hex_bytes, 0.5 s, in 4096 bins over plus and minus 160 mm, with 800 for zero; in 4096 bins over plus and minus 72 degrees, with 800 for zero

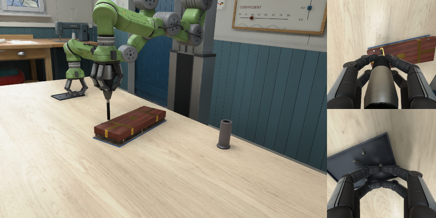R -451 419 1409, 6 99 -10, 88 0 48, 0, tips 18 -7 131, 18 6 131, -18 6 130, -18 -6 130. L -191 246 951, 2 100 -2, 71 0 71, 14, tips 19 14 145, 18 -16 145, -18 -12 144, -18 12 144. Base. Camera 423, 1 32 95, 100 -5 0

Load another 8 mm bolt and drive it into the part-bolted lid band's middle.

7F88017D3800800800FFF8008008008008008008008008008008008008388137B380182B800FF380080080080D80080080D800800800800800800800800
